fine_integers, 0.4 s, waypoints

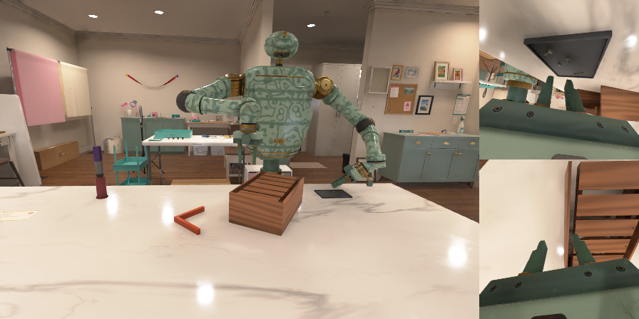R 399 -201 187, 0 0 -100, 34 94 0, 48. L 302 244 46, -29 -71 -64, 91 -41 5, 22. Base. Camera 1358 -336 417, -97 11 -23, 10 99 2
39896,-20057,18711,5429,30931,-2,4768,30177,24369,4578,20861,13100,-9454,2217,0,0,0

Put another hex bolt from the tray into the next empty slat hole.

39910,-20070,18699,5428,30935,-4,4768,29889,24950,3417,20569,13421,-10122,2217,-7,20,5
